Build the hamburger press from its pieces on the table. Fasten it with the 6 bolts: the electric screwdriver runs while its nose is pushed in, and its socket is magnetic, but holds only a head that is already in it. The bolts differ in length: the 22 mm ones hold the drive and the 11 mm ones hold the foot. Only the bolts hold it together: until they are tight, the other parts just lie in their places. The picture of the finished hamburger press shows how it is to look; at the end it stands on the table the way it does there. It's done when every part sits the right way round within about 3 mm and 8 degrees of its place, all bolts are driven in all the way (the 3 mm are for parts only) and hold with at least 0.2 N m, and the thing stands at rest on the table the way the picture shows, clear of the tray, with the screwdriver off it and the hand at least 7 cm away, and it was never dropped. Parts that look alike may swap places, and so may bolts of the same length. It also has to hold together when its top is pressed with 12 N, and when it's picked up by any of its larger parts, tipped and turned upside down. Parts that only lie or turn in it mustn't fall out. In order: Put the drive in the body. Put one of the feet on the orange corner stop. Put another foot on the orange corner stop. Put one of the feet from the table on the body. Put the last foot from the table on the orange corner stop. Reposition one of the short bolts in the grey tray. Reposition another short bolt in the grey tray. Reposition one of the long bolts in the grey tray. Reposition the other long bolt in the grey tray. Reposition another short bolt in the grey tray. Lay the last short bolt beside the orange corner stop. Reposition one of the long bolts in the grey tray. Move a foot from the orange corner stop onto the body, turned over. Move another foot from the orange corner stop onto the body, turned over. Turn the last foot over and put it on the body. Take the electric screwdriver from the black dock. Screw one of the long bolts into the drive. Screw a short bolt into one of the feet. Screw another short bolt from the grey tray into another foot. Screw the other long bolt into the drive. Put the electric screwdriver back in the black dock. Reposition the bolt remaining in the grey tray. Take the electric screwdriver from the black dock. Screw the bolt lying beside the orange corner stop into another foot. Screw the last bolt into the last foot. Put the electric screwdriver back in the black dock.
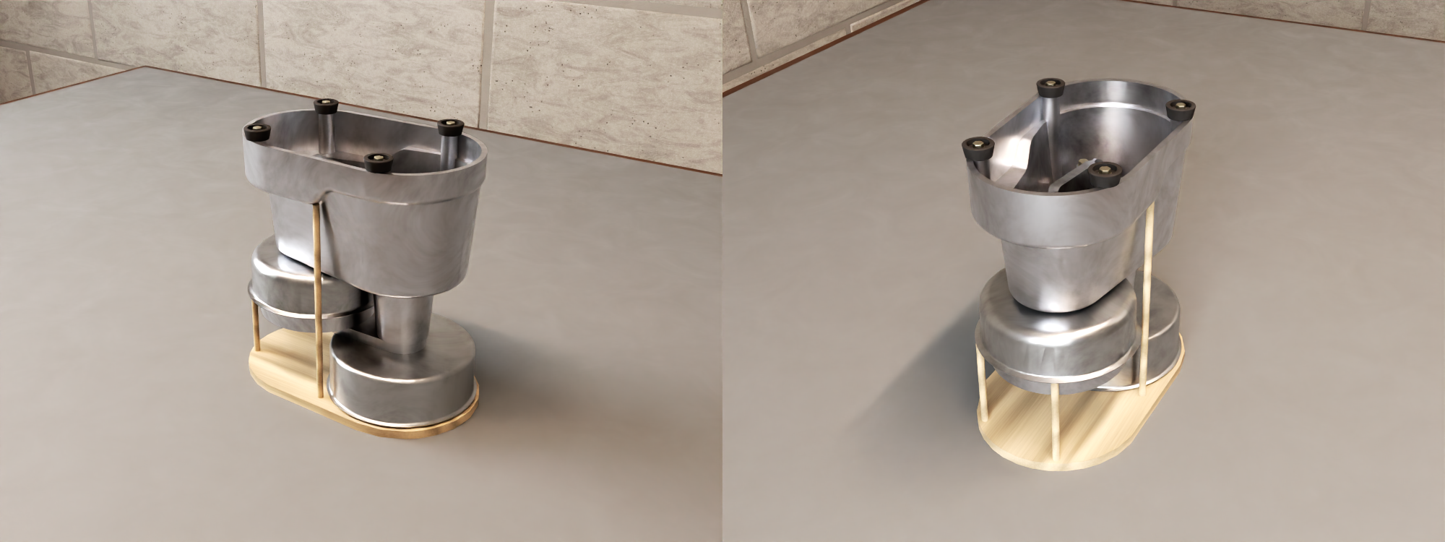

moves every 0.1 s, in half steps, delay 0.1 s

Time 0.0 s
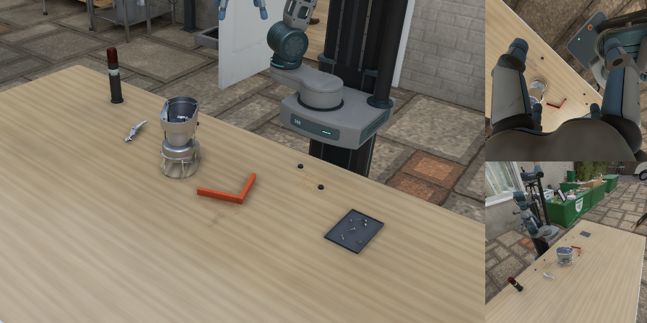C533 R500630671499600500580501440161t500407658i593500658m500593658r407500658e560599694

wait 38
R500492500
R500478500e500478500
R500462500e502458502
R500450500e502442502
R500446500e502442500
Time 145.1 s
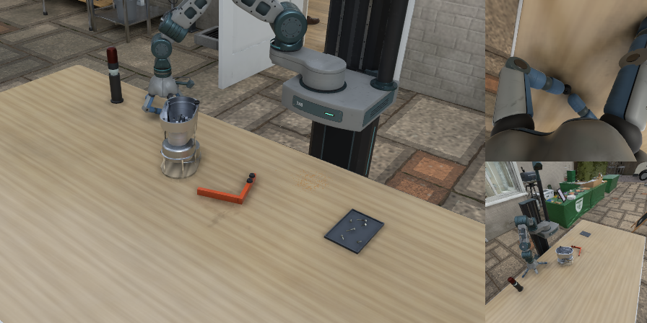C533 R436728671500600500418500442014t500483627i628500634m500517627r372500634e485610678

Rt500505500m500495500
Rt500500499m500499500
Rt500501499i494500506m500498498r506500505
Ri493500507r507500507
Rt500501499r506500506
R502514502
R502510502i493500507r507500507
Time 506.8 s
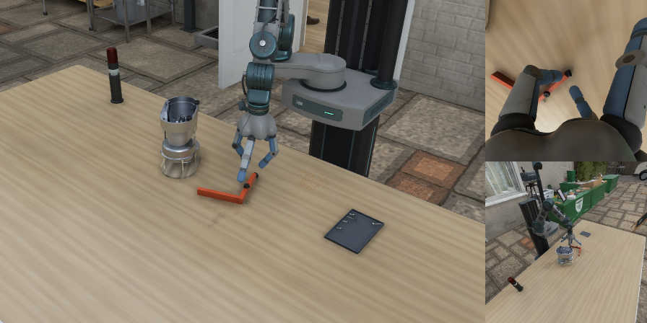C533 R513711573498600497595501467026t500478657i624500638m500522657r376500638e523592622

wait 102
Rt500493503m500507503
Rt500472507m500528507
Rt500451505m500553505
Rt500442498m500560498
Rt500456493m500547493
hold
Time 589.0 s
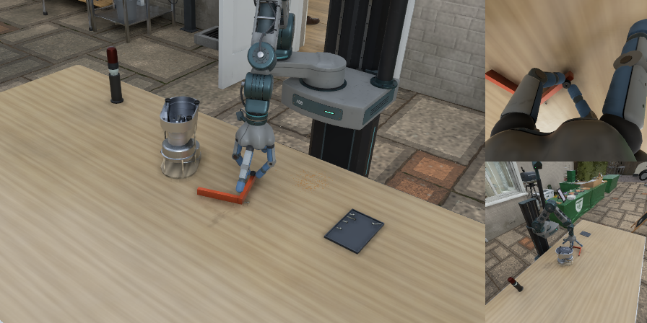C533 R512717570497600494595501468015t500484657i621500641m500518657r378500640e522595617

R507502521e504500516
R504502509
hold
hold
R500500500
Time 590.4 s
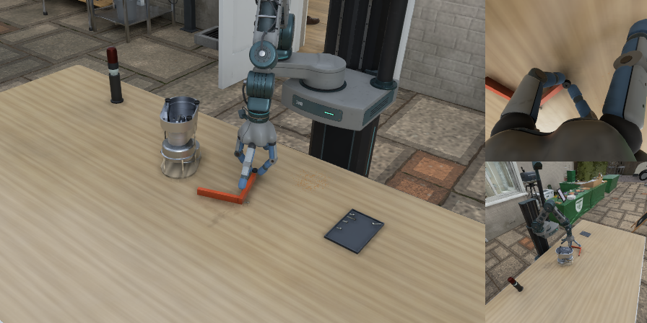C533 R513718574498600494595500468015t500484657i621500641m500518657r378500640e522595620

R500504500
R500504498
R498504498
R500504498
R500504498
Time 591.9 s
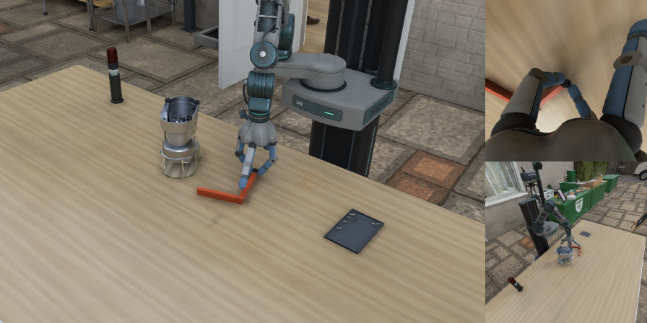C533 R514718576498600494595500468015t500484657i621500641m500518657r378500640e522595620

R500496502
hold
hold
hold
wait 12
R500496500502508500500
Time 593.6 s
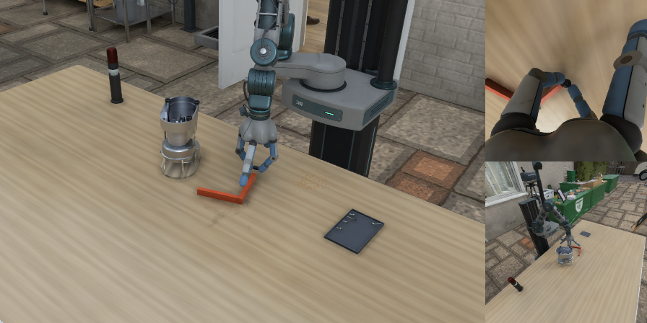C533 R514717576498600494595500468015t500484657i621500641m500518657r378500640e523594622

R502492500508520498500
R502490498509542496500
R500494498507564496500
R500496498503580497500
R500498500502590498500
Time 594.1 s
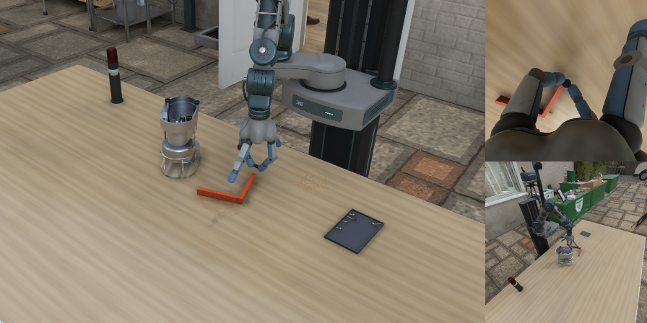C533 R514715577499600500577501436015t500484657i621500641m500518657r378500640e522593620

R500500500500594500500e499502504
R500500500500596500500
R500500502500596500500
R500500500500596500500
R500500500500596500500
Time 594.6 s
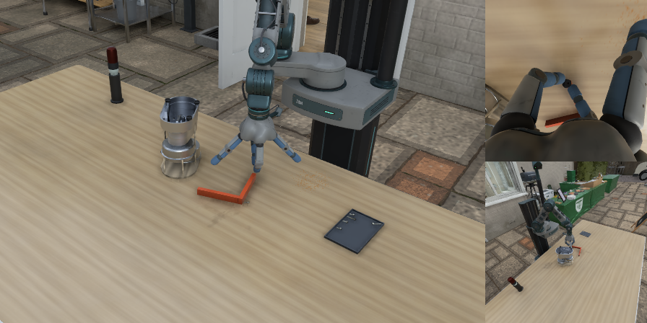C533 R515715577500600501501501400015t500484657i621500641m500518657r378500640e522594620

R500498502500596500500
R500500502500596500500
R500500500500596500500e501502506
R500500500500594500500
R500500502500594500500
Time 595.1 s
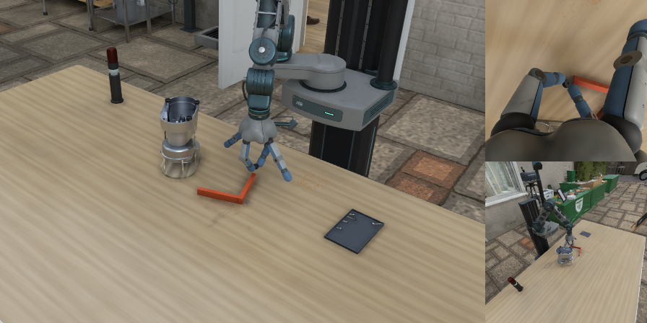C533 R515715577500600500423500436015t500484657i621500641m500518657r378500640e522593620

R500498500500594500500
R500500500500592500500
R500504500498580500500
R501510496496564501500
R500514492496548501500e499510496
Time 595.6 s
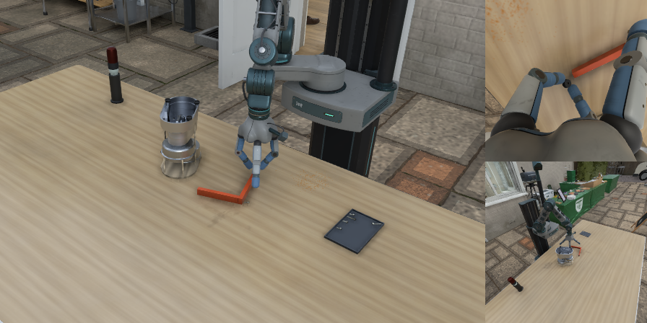C533 R515716577500600499401500510015t500484657i621500641m500518657r378500640e522593620

R500516492496534501500
R500512498496518501500
R500508498496506501500
hold
hold
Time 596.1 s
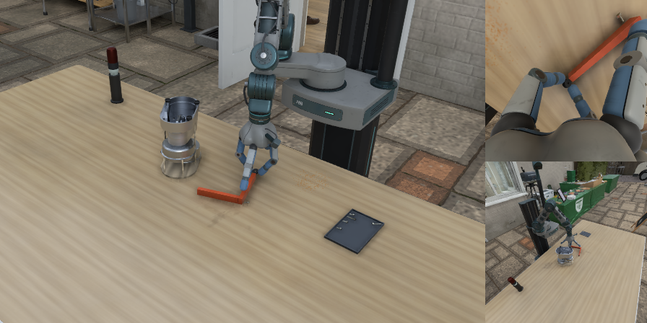C533 R515719575499600496405500531015t500484657i621500641m500518657r378500640e522595618

R500498500500500498500
hold
hold
hold
hold
hold
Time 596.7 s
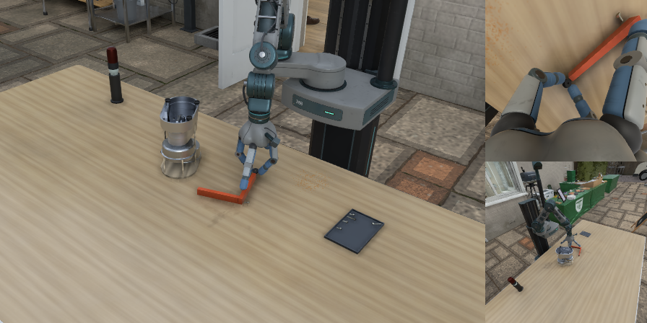C533 R515719575500600496405501531015t500484657i621500641m500518657r378500640e522595619

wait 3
R500502500
R500502498
R499500496
R499500496
R499498496
R500496498
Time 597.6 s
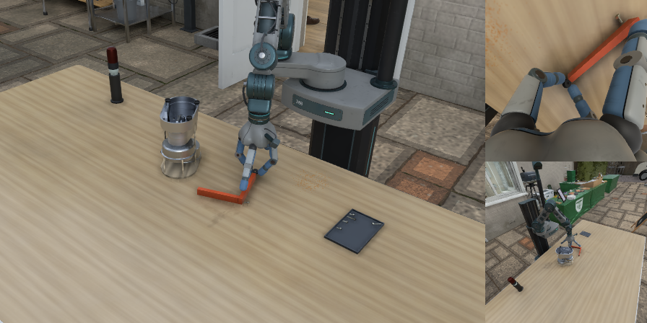C533 R515719574500600496405501531015t500484657i621500641m500518657r378500640e522595618

R500494498
R500496498
R497496497
R497496497
hold
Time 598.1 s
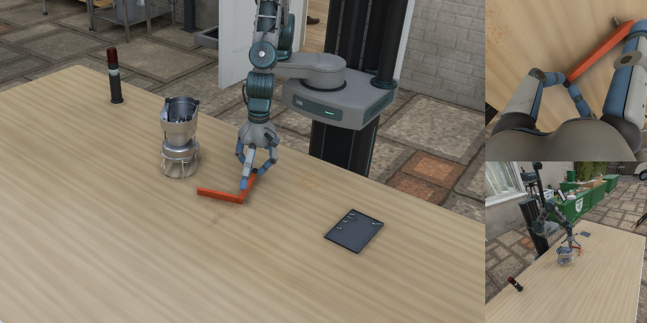C533 R515718574500600496405501531015t500484657i621500641m500518657r378500640e522595619

R500498498
hold
hold
hold
hold
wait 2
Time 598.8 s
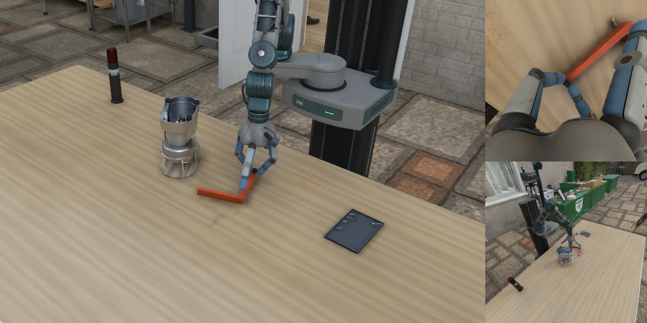C533 R515717573500600496405501531015t500484657i621500641m500518657r378500640e522594619

hold
hold
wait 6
R500500498
R499498496
R499498494
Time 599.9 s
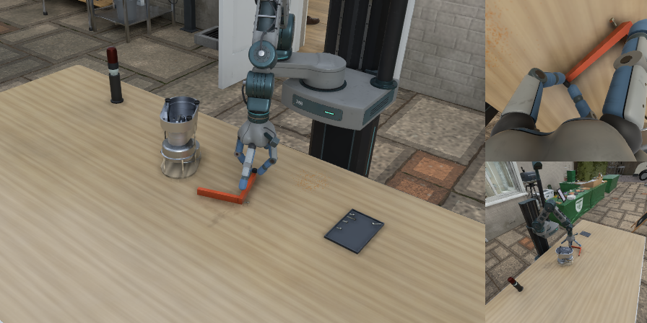C533 R515717573500600496405501531015t500484657i621500641m500518657r378500640e522594618

R499498494
R499500496
R499500496
R499500496
R499502496
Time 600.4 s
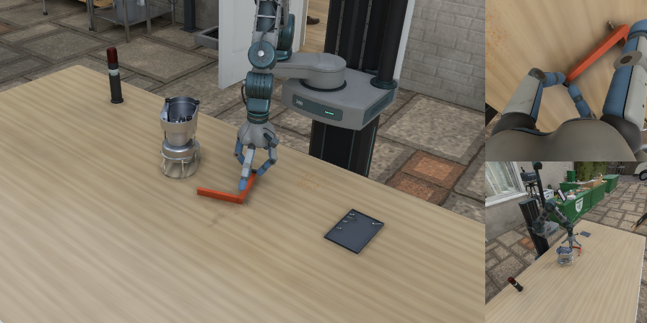C533 R514717572500600496405501531014t500484657i621500641m500518657r378500640e522595618

R499502496
R499502496
R499502496
R499502496
R499502496
